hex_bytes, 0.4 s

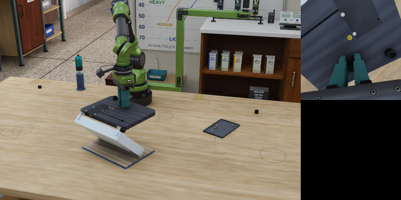R -107 654 1471, -1 100 0, -47 0 88, 17. Camera 840, 0 40 92, 100 1 0

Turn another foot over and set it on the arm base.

78877D6F07E4B3F81BFFF
